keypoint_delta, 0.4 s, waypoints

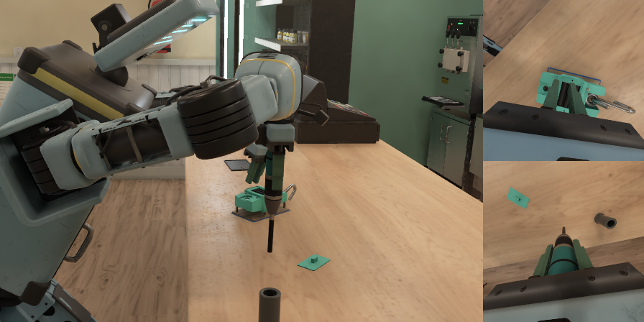R 75 317 1047, 0 100 0, 9 0 -100, 36. L 44 474 1580, -31 94 11, 71 15 69, 19. Base. Camera 578, 1 26 97, 100 -2 0

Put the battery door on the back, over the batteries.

R498498501506501464499501536 L515498443504501505516507483 B500500500
